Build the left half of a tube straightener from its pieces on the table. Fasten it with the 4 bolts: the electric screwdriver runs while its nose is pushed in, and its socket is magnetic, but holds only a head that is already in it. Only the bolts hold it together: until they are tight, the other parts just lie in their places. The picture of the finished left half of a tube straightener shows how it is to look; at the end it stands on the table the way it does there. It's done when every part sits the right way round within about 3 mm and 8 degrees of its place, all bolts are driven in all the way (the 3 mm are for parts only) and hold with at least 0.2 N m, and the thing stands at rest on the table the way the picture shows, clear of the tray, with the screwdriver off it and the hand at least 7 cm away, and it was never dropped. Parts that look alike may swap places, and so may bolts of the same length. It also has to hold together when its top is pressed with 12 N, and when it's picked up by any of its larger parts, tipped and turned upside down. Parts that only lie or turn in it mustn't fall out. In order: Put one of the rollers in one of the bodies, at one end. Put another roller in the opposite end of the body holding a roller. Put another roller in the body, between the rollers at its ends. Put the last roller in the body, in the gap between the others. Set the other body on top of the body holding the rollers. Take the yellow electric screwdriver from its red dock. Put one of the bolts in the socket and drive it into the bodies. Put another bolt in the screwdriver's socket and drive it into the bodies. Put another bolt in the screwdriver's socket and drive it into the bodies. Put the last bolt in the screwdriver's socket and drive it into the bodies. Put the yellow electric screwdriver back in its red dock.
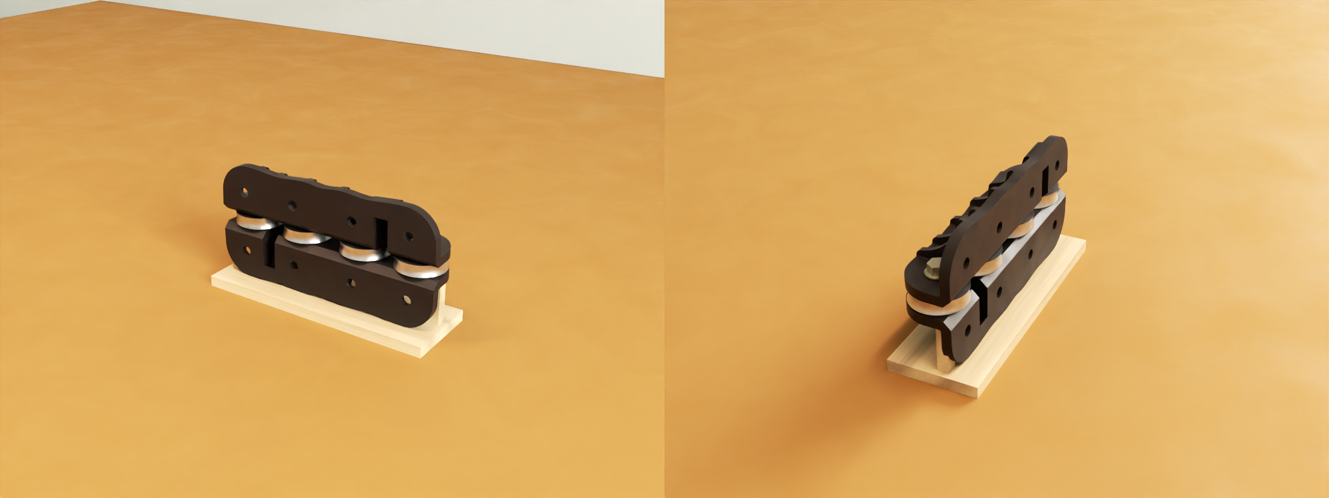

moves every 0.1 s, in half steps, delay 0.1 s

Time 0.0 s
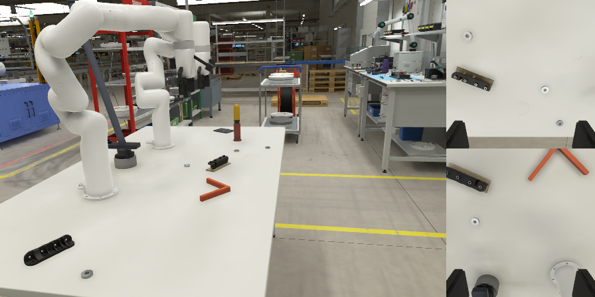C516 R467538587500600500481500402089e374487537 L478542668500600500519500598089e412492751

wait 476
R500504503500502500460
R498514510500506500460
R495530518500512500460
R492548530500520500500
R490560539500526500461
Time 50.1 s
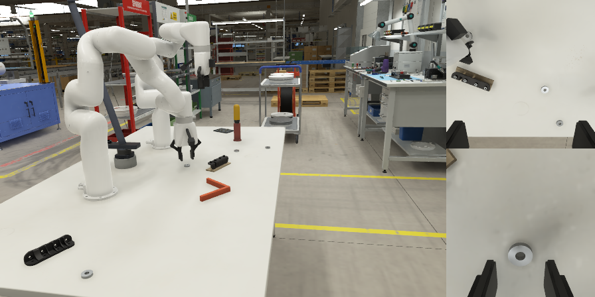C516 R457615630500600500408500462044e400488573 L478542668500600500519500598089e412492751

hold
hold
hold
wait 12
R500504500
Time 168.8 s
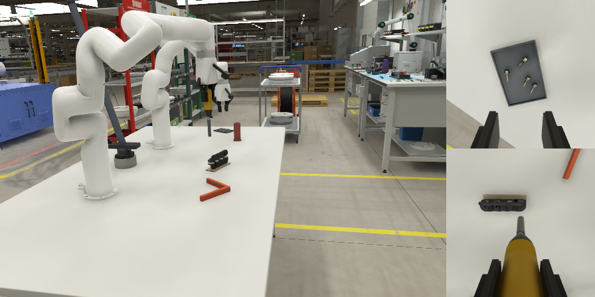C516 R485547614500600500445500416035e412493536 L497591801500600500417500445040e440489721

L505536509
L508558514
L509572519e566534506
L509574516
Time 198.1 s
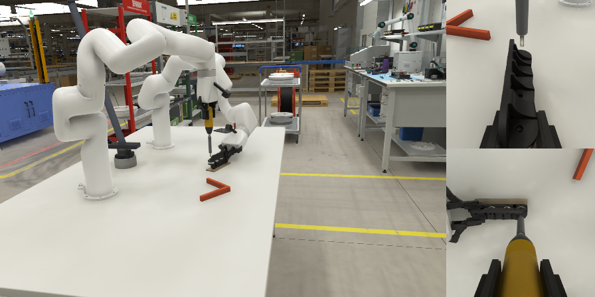C516 R485565614500600500445500416035e414494534 L498617635450539423416501555028e461511686

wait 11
L500500500
hold
hold
hold
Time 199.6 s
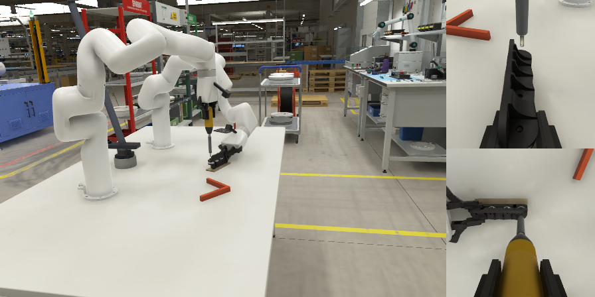C516 R485565614500600500445500416035e414494534 L498617635450539423416501555028e461511686

hold
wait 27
R501502499
R501506499
R501510499
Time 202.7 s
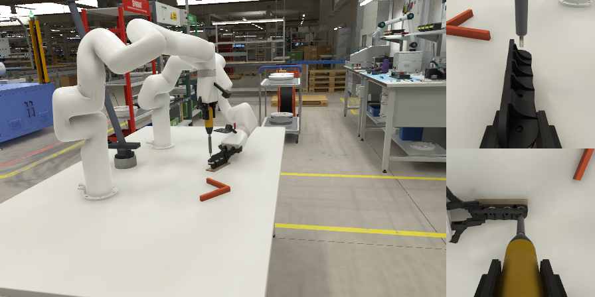C516 R485566614500600500445500416035e414495534 L498617635450539423416501555028e461511686

R501508501
R500506500
R500506500
hold
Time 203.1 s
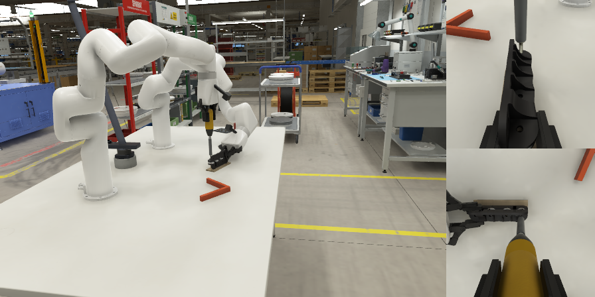C516 R485568614500600500445500416035e414495534 L498617635450539423416501555028e461511686

R500502500
R500500500
R500502500
hold
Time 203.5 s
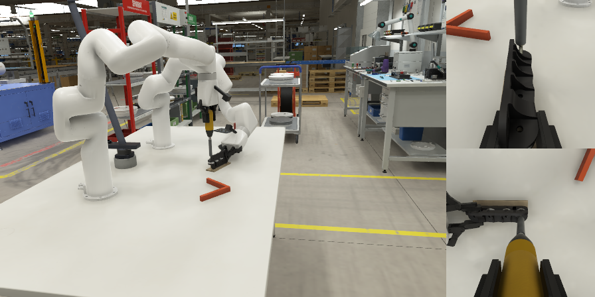C516 R485569614500600500445500416035e415495534 L498617635450539423416501555028e461511686

R500500500
R500500500
R499502499
R500504497
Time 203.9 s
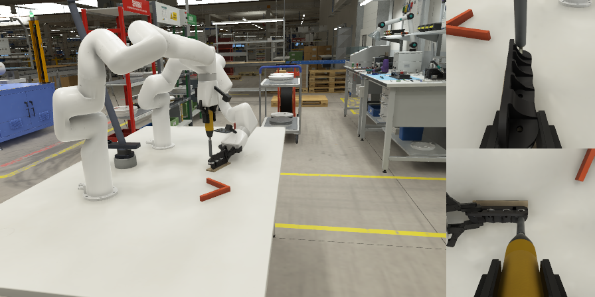C516 R485569614500600500445500416035e415495534 L498617635450539423416501555028e461511686

R501504499
R500506500
R499506501
hold
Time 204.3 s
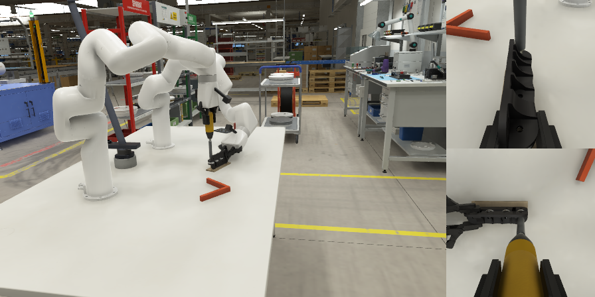C516 R485571614500600501445500416035e415495534 L498617635450539423416501555028e461511686

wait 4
R500500500
R501506501 L499502499
R501510501 L497504500
R500510500 L499506501
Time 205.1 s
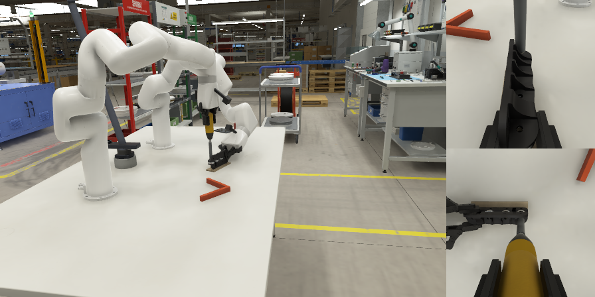C516 R485572614500600500445500416035e415495534 L498617635450539423416501555028e461511686

R499512499 L499508501
R500512497 L497510500501500501500
R499512499 L497512500
R499512499
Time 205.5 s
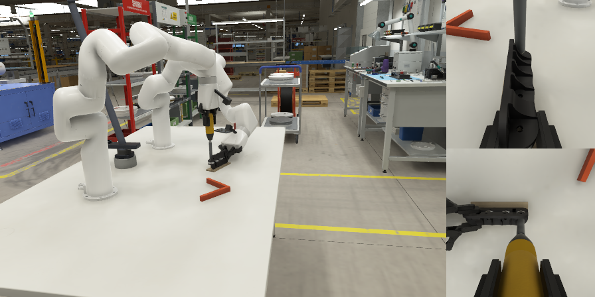C516 R485572614500600500445500416035e415495534 L498617635450539423416501555028e461511686

R499512499
R499512499
R499512499
R499512499
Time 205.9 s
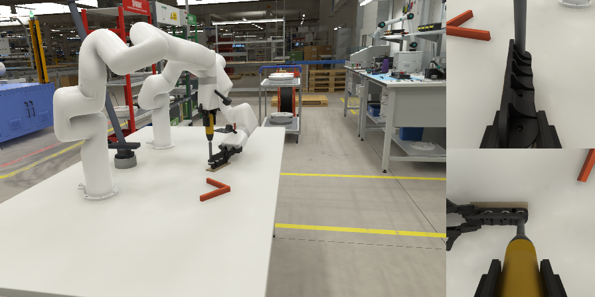C516 R485573614500600500445500416035e416495535 L498617635450539423416501555028e462511686

hold
R499512499
hold
R499512499
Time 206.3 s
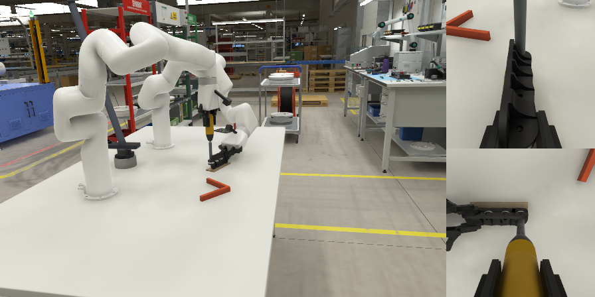C516 R485573614500600500445500416035e416495534 L498617635450539423416501555028e462511686

R499514499
hold
hold
hold
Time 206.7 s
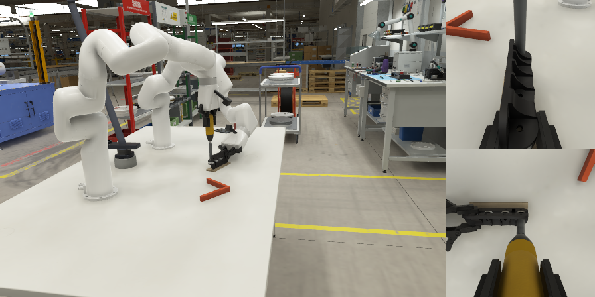C516 R485573614500600500445500416035e416495535 L498617635450539423416501555028e462511686

R499514499
hold
hold
R499514499
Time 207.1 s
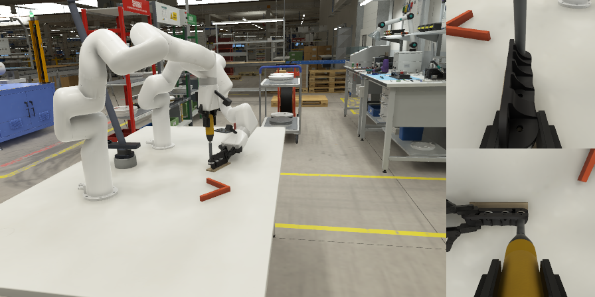C516 R485574614500600500445500416035e416495535 L498617635450539423416501555028e462511686

hold
hold
R499514499
hold
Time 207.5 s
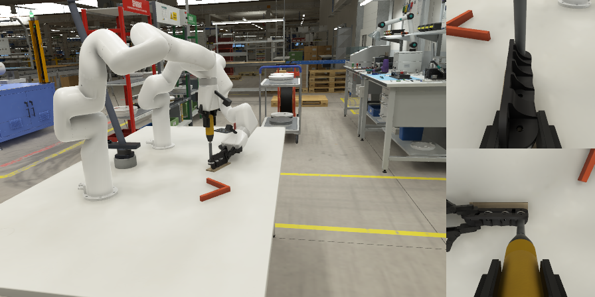C516 R485574614500600500445500416035e416495535 L498617635450539423416501555028e462511686

hold
hold
R499514499
hold
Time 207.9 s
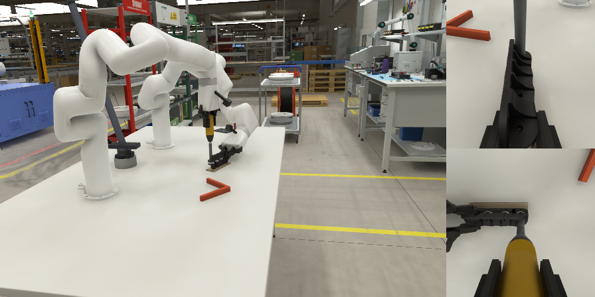C516 R485574614500600500445500416035e416495535 L498617635450539423416501555028e462511686

hold
hold
hold
hold
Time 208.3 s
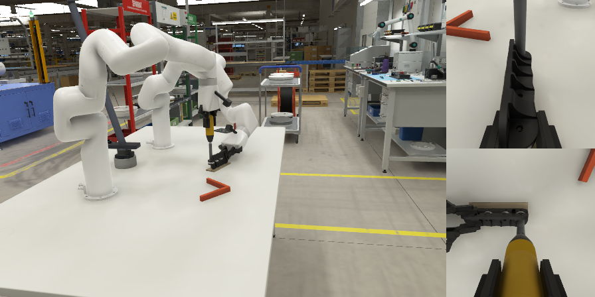C516 R485574614500600500445500416035e416495535 L498617635450539423416501555028e462511686

hold
hold
hold
hold
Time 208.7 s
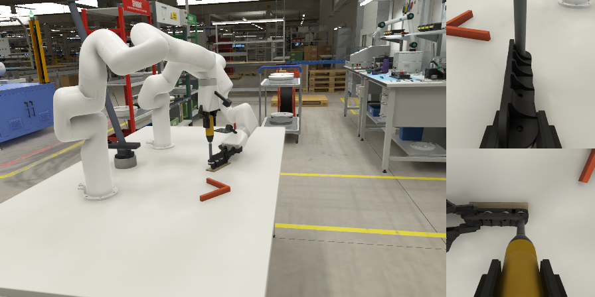C516 R485574614500600500446500416035e416495534 L498617635450538423416500555028e462511686

hold
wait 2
R499510499
R500504497
R500498497
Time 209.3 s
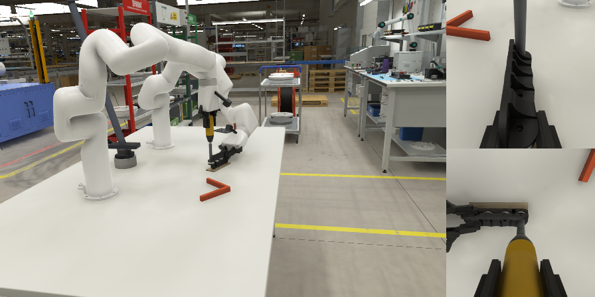C516 R485574614500600500445500416035e416495535 L498617635449538423416500555028e462511686

R499492499e502504493
R499490499
R500484500
R501478501
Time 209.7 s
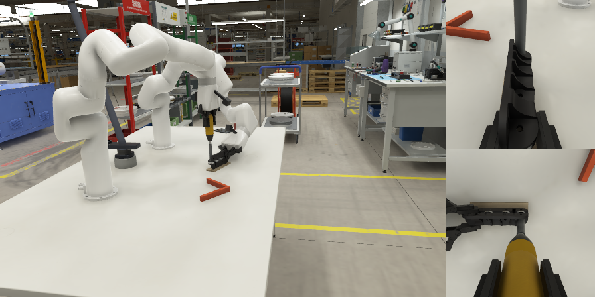C516 R485573614501600501445501416035e416496533 L498617635449538423416500555028e462511686

R500480503
R500486500
R501490499500502500500
hold
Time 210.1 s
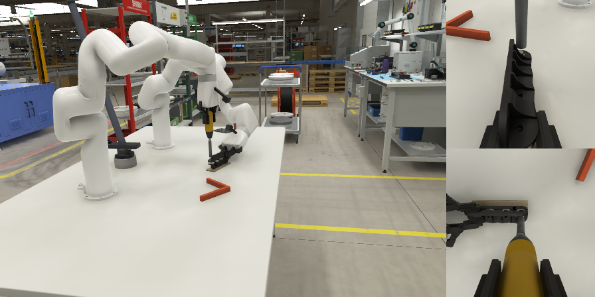C516 R485570614500600500445500416035e415495534 L498617635450538423416500555028e462511686

hold
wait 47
L496512501503498500516
R500488500 L496506501
R500476500 L496500501
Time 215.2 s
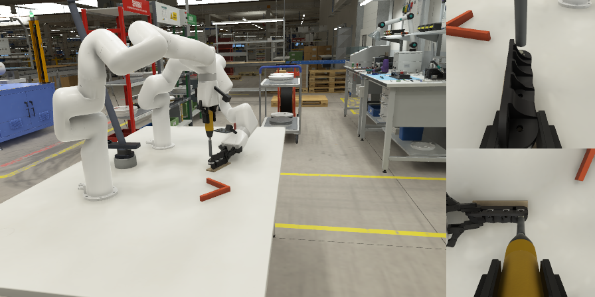C516 R485569614500600500445500417035e415495534 L499617635450538423416500555028e462511686

R503456500 L497496500
R503442503 L503492500
R508432512 L505490509
R511432520 L511478517
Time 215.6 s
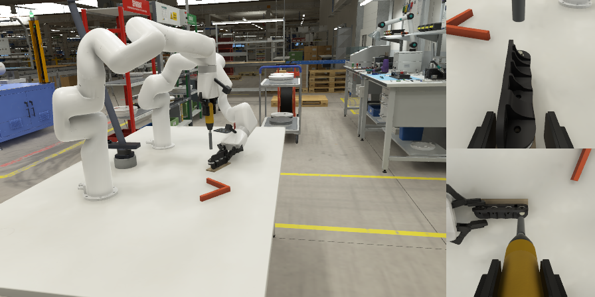C516 R486560614500600501444501417035e414494534 L498616635450539423416500554044e461510686

R515440524 L523458533
R515452522 L527442543
R511468517499500499500 L529426545
R509476516 L524418540500502500470e479470528
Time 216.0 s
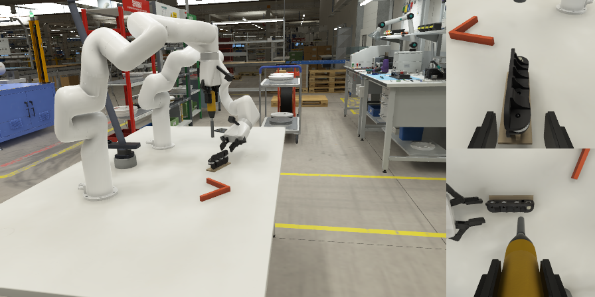C516 R488548619500600500444500417035e415493540 L503606642451539423416500554044e460507690

R504488510 L514428556506500497500
L504444576513500496500
L495468596520498495500
L485486597523498495500
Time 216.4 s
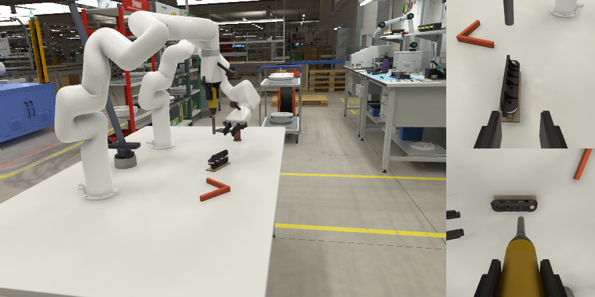C516 R489546620501600500445500417035e416493543 L505592657452546425415499553031e453499697

L483496601526496495500
L486496607526496495500e460474530
L487498609526496492500
L487502606526496492500
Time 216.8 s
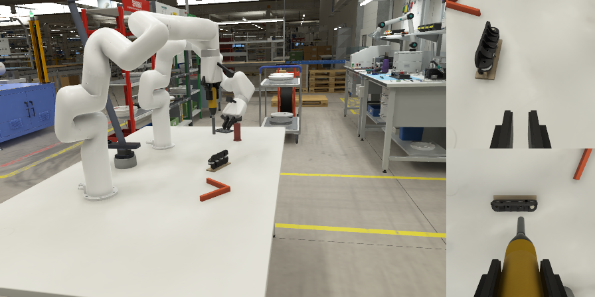C516 R489546620501600500445500417035e416493543 L502591679457560433413493549014e445492705

L489502607526496492500
L487504611526494492500
L487508611526494492500
L489512607524494494500
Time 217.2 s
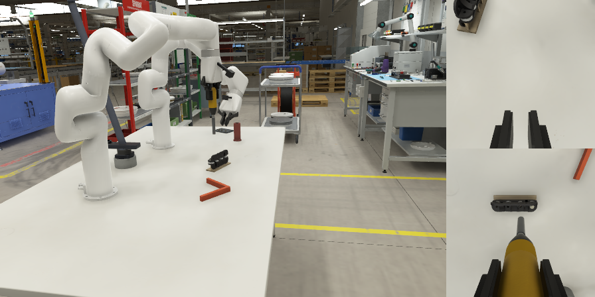C516 R489546620501600500445500417035e416493543 L499591702464574443410490543014e436488713

L492512607526494492500
L493510606524494491500
L496508609524494491500
L497508610524492491500
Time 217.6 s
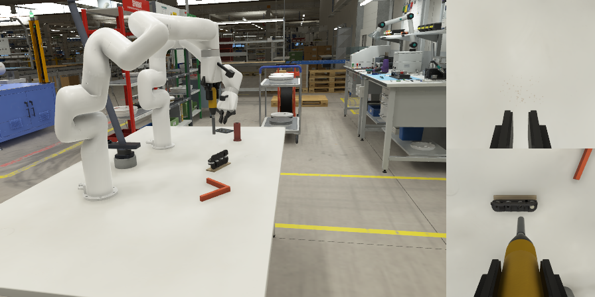C516 R489546620501600500445500417035e416493543 L497594725472584455408489537014e430486719

L503510608524494491500
L504514609524492491500
L507516609523492489500
L507516609524492488500
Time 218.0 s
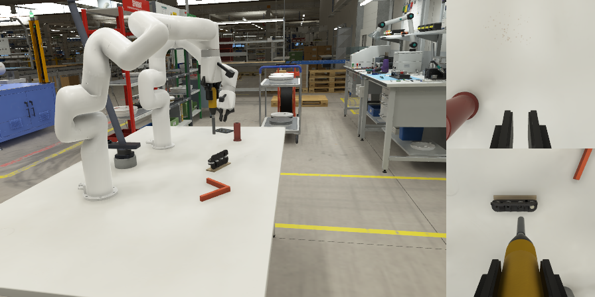C516 R489546620501600500445500417035e416493543 L497596749480593468405489529014e429486722

L508518611524492488500e529506489
L511520608523492489500
L510520604522492488500
L510522606523492486500
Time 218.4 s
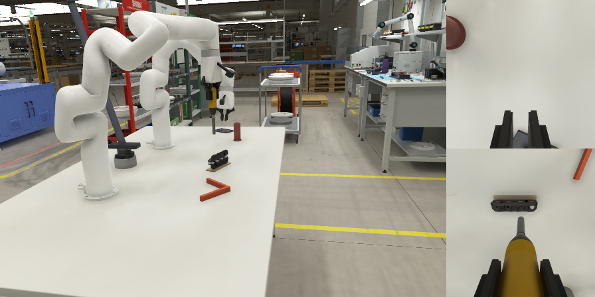C516 R489546620501600500445500417035e416493543 L499600772489598483403493522014e435487720

L506522602522492488500
L505526592520492489500
L502534575516494491500
L503546547510496493500e547524505
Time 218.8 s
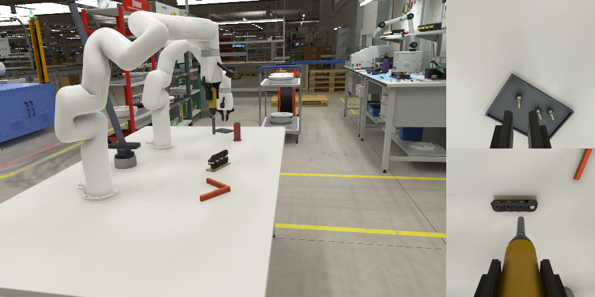C516 R489546620501600500445501417035e416493543 L500605793497600497401498515014e445491720

L502548523506498494500
L501538507
L501520501
hold
